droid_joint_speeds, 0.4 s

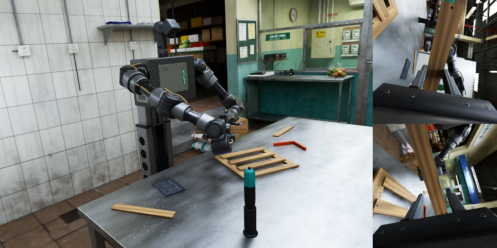R joints 73 10 -105 35 -51 95 105, 549 -43 193, -50 87 0, 0 0 100, 54. L joints 28 32 -64 112 -1 -7 -53, 486 -22 191, 48 -88 0, -3 -2 100, 38. Torso joints 753. Base. Camera 1372 -1080 588, -71 66 -25, 69 72 -7

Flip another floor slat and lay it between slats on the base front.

[0.02, 0.01, -0.16, -0.14, 0.21, 0.21, 0.13, 0.51, 0.47, 0.19, -0.17, -0.22, -0.57, 0.48, -0.19, 0.70, 0.000, 0.000, 0.000, 0.000]
